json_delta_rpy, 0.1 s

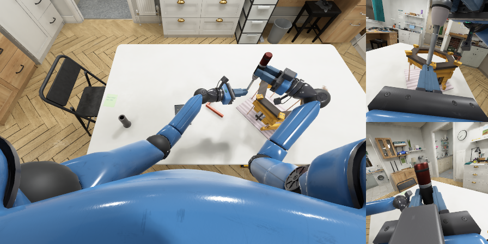R 548 -318 376, 64 77 1, 77 -64 0, 29. L 549 -305 227, 18 -98 -10, -98 -19 0, 2. Base. Head 0 64. Camera 92 0 826, 44 0 -90, 0 -100 0

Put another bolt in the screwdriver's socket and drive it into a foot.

{"right": {"grip": 0.00}, "left": {"position": {"x": -0.1, "y": -0.2, "z": 1.8}, "grip": 0.00}}
